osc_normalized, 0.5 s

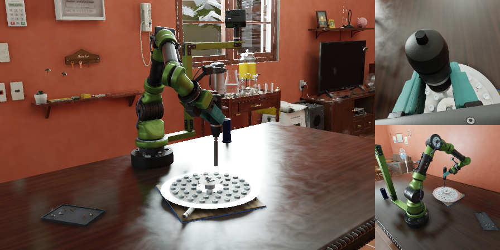R 390 -10 997, -9 76 -65, 99 14 2, 37. Camera 1256 -786 1228, -77 60 -21, 62 79 -3

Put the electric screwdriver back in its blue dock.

[-0.332, 0.551, 0.175, -0.165, -0.063, 0.409, 1.00]
